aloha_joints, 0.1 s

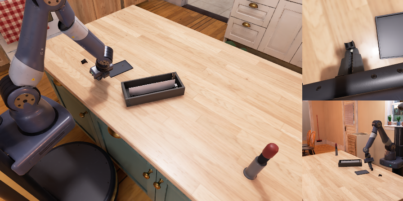R joints 18 40 108 45 43 -130, 434 -6 24, 12 46 -88, 97 -25 0, 5. Torso joints 430. Base. Camera -132 -682 748, 58 35 -74, 53 -85 0
[0.310, 0.701, 1.889, 0.790, 0.748, -2.265, 0.05, 0.430, 0.000, 0.000, 0.000]

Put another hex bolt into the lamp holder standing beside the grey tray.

[0.307, 0.702, 1.890, 0.794, 0.745, -2.265, 0.05, 0.430, 0.000, 0.000, 0.000]
